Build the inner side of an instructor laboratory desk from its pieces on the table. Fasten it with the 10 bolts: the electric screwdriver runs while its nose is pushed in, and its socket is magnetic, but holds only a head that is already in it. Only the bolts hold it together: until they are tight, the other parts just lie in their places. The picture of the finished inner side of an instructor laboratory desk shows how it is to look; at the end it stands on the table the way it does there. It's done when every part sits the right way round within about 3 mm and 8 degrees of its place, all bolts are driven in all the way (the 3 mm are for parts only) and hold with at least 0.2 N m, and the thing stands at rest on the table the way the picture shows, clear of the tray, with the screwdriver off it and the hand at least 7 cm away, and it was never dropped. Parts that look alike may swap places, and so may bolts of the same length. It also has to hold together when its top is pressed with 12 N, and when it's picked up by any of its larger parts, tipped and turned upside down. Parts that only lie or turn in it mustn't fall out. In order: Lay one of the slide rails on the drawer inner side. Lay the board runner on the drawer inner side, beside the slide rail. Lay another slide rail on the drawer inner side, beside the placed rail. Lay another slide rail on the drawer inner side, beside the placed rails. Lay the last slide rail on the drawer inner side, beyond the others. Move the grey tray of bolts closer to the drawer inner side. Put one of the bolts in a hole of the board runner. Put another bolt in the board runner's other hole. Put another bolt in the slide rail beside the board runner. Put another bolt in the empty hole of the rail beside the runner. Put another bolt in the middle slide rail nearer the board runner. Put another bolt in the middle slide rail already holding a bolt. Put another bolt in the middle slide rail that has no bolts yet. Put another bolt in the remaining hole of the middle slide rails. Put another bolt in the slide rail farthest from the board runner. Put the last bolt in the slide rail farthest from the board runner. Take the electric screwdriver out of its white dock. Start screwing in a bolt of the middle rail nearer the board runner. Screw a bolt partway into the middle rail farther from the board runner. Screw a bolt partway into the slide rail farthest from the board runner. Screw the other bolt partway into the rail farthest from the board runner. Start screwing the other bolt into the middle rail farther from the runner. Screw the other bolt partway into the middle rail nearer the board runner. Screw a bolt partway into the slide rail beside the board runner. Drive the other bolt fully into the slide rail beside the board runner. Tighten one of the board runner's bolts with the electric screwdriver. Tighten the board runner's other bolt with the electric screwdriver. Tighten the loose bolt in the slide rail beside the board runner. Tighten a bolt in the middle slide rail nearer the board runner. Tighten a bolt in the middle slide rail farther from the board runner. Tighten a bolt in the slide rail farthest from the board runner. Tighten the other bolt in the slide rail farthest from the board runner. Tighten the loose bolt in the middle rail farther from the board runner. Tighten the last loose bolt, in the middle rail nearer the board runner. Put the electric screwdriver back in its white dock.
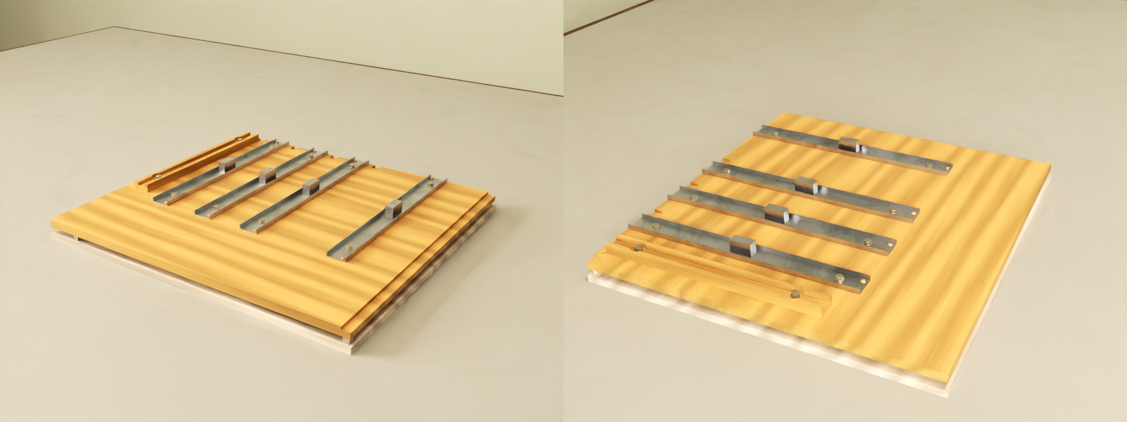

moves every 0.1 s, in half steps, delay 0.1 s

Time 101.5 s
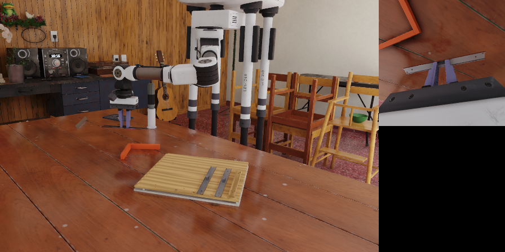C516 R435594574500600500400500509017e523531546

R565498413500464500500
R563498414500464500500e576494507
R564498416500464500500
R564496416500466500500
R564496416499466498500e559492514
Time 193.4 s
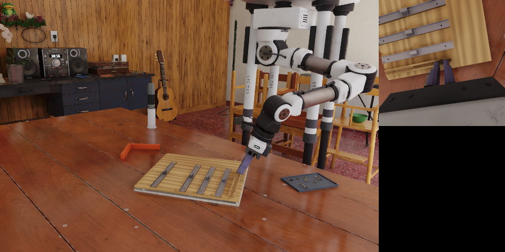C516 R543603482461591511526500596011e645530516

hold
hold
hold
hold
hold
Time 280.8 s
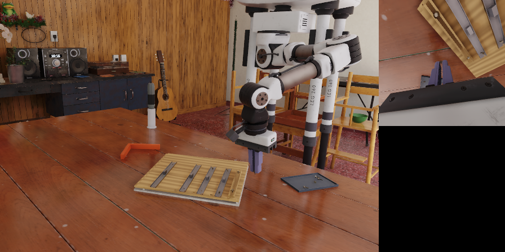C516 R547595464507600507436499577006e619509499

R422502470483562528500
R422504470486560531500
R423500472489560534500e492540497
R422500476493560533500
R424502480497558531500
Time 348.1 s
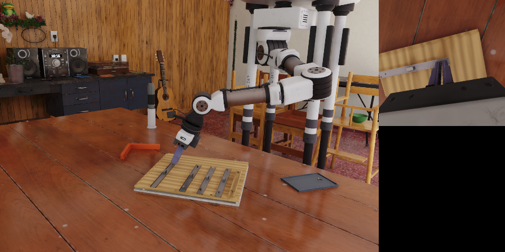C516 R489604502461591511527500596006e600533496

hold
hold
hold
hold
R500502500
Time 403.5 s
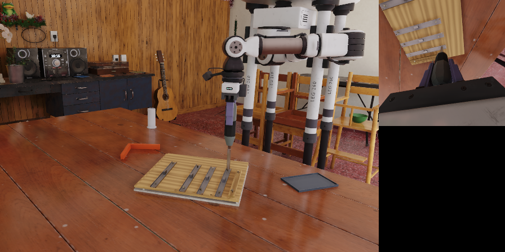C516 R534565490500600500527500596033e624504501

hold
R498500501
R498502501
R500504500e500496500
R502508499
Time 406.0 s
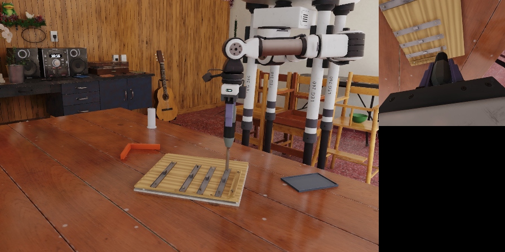C516 R533566490499600500527500596033e623504500

hold
hold
hold
R502510499
hold
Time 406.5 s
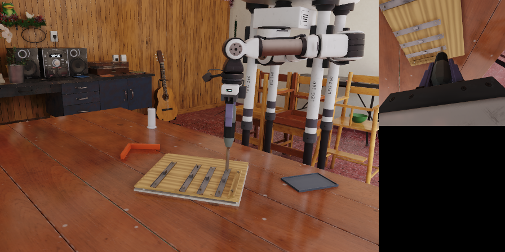C516 R533566490499600500527500596033e623504500

hold
hold
hold
hold
hold
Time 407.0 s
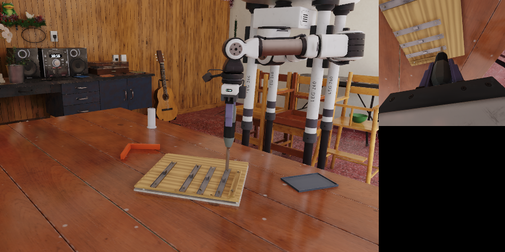C516 R533566490499600500527500596033e623504500

hold
hold
hold
R502508499
R502502499
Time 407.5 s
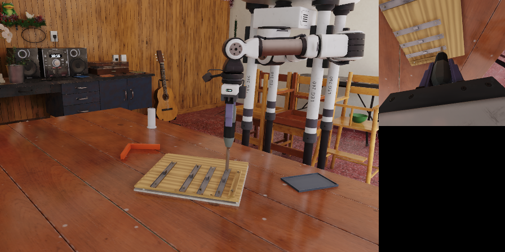C516 R533566490499600500527500596033e623504500

R502498499
R502494499
R502492499
hold
hold
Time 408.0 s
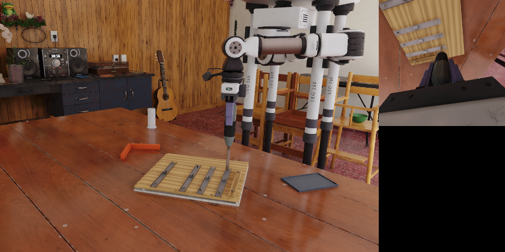C516 R534565490500600500527500596033e623503500

hold
hold
hold
hold
hold
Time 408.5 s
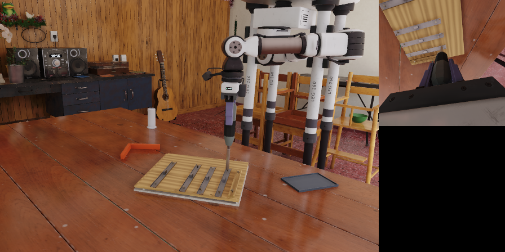C516 R534565490500600500527500596033e623503500

hold
hold
hold
hold
R502496499
hold
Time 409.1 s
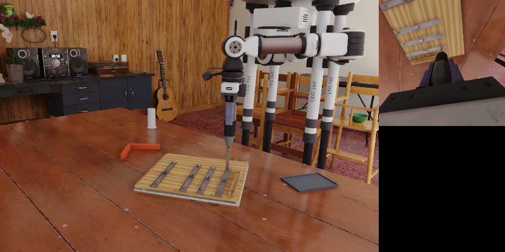C516 R534565490500600500527500596033e623503500

R504496499
hold
R503498501
R503498501
hold
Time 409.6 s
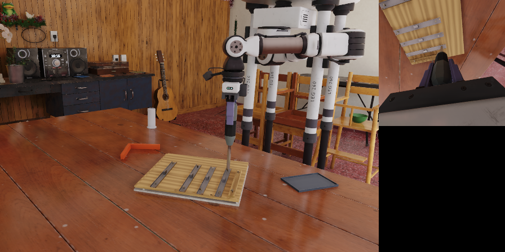C516 R534564489500600500527500596033e624503501

hold
R499498503
R497498503
R496498501
R499498498
R500498496
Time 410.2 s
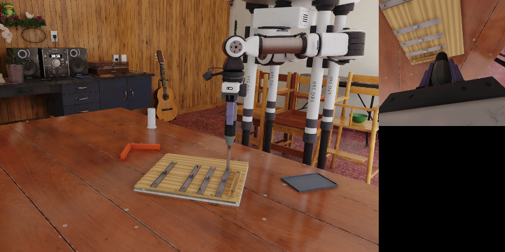C516 R534565490500600500527500596033e624503501

R501498497
hold
R501500502
hold
R500504500
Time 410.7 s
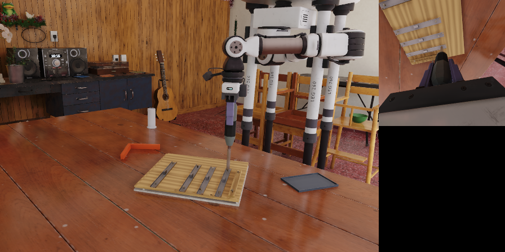C516 R534565489500600500527500596033e624503501

R500508500
R500510500
R500512500e503500501
R500512500
hold
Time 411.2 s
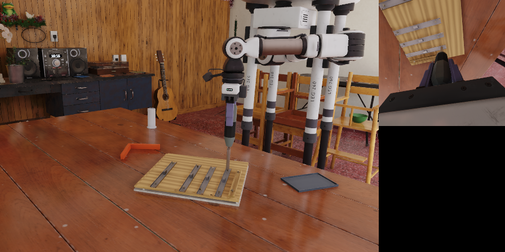C516 R534566490500600500527500596033e624504501

hold
hold
hold
hold
R502496499
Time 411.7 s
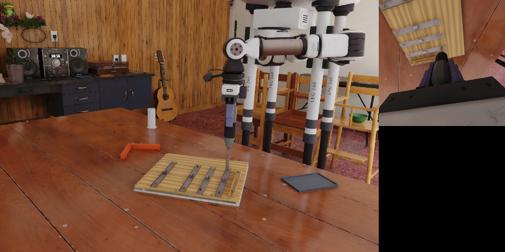C516 R534566490499600500527500596033e624504501

R502480499
R502472499
R500466500500500500500
R500474500
R499486498
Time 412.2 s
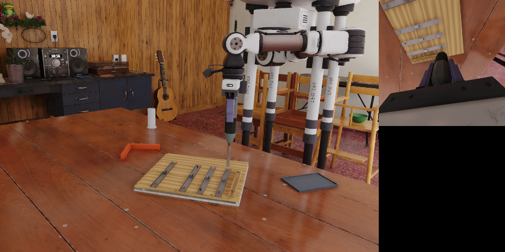C516 R534560490500600500527500596033e624501501

R500496500
hold
hold
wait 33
R498498501
R482498505e485492493
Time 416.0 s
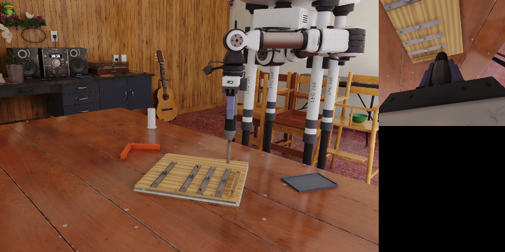C516 R534560489500600500527500596033e624501501

R465496509
R449496513
R444498515
R452502514
R463508510
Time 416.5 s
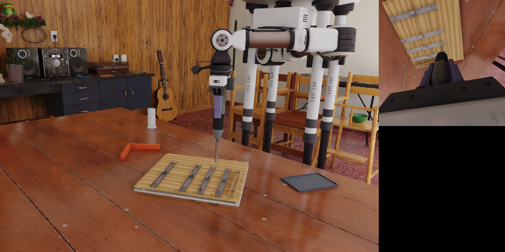C516 R522560493500600500527500596033e612501497

R481506505
R493500503
hold
hold
hold
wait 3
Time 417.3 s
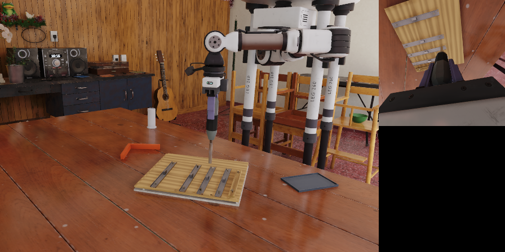C516 R520561494500600500527500596033e610502496

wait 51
R502498495503500501500e503496501
R506498487508500503500
R510500477515500505500
R514502469521500505500
R515504460524500506500
R518508457526500507500
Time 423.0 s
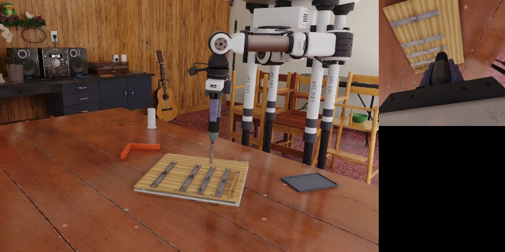C516 R522562488497599512527489596033e613507496

R518512459527500509500
R515514462526500507500e500530500
R513514467522500507500
R510512475517500504500
R509510484512500504500
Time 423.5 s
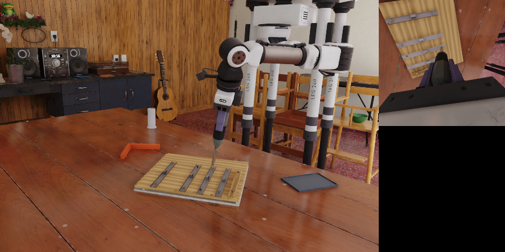C516 R526566478491593534528469591033e613515496

R504502488507500502500
R502500495
R500500500
hold
R500500500
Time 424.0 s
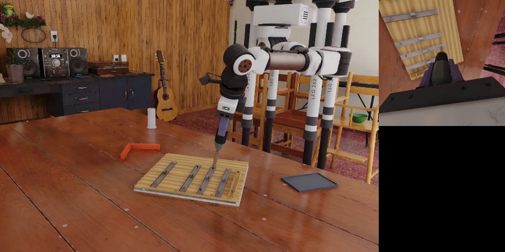C516 R526567476490592538529466589033e612516496

R500500500503500501500
hold
hold
hold
hold
hold
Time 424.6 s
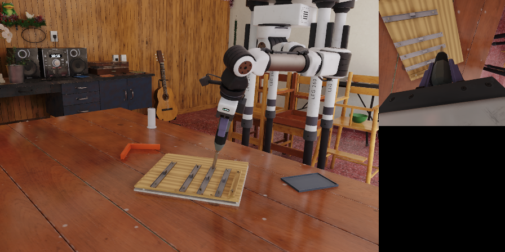C516 R526568476490591539529465589033e612517496

hold
hold
R499500503
R499502503
R499502503
R501500502
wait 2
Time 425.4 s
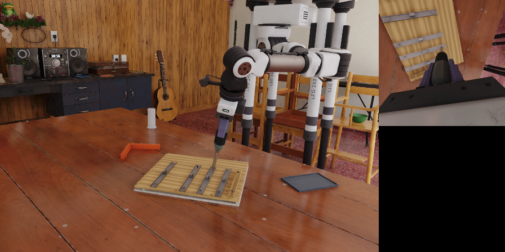C516 R526568477490591539529465589033e612517496

hold
hold
hold
hold
hold
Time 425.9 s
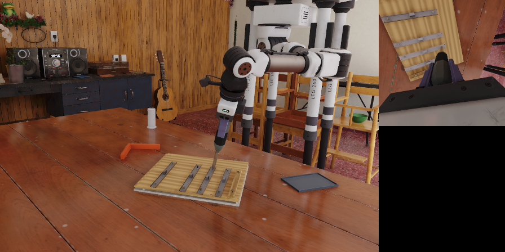C516 R526568477490591539529465589033e612517496

R500496500
R500494504497500499500
R496490512490500497500
R495488521483500496500
R494486528479500495500
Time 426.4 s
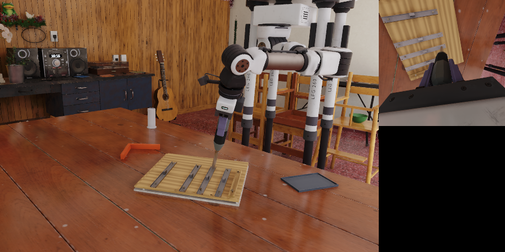C516 R526567479492594533528471591033e613515496

R491488533476500494500
R490488536476500492500
R490490536476500492500
R491492538476500494500e497464499
R490494536479500495500
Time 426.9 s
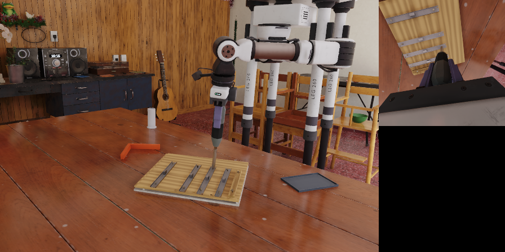C516 R523565488497599511527491596033e614508497

R492494531481500495500
R493496522488500496500
R495496510495500498500
hold
hold
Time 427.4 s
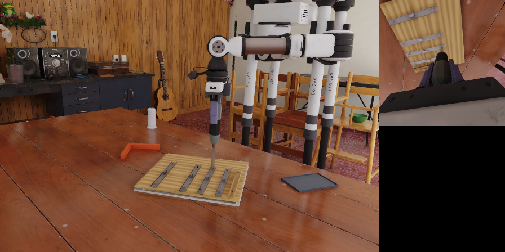C516 R522565493500600500527500596033e612504496

hold
R500492500
hold
R502496499
hold
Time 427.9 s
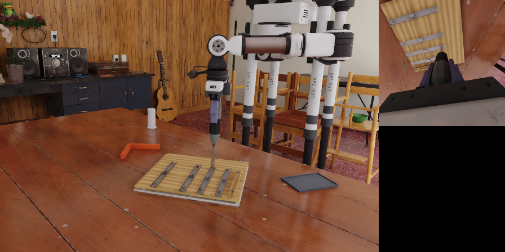C516 R522564493500600501527499596033e612504496

hold
R500500500
R500502500
R500504500
R500504500
R500508500
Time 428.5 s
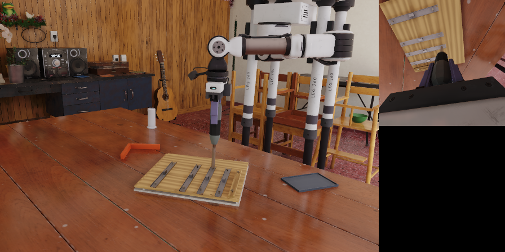C516 R522565493500600500527500596033e612504496

R500510500
hold
R498506501
hold
hold
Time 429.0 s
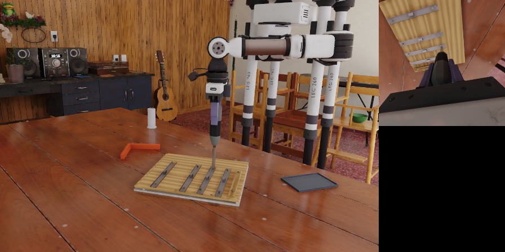C516 R522566493501600500527500596033e612504496

hold
hold
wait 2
R498508501
hold
hold
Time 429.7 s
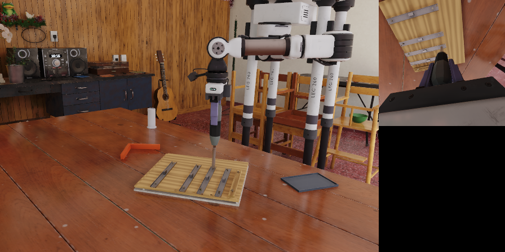C516 R522566493501600500527500596033e612504496

hold
hold
hold
hold
hold
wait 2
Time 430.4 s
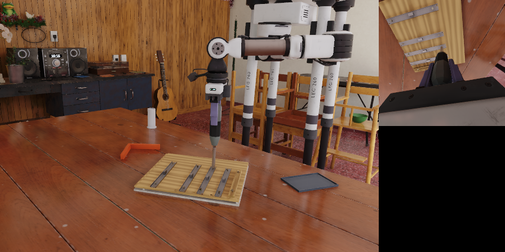C516 R522566493501600500527500596033e612504496

hold
hold
R498508501
hold
hold
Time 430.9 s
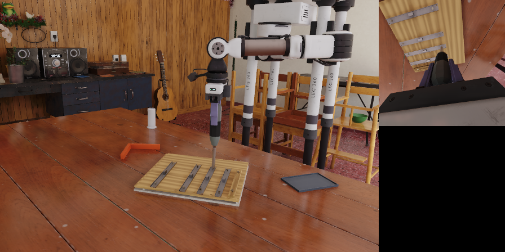C516 R522566493501600500527500596033e612505496

hold
hold
hold
hold
hold
hold
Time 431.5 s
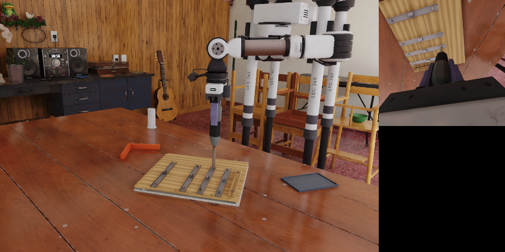C516 R522566493501600500527500596033e612505496

hold
hold
R498502501
R500496500
R500492500
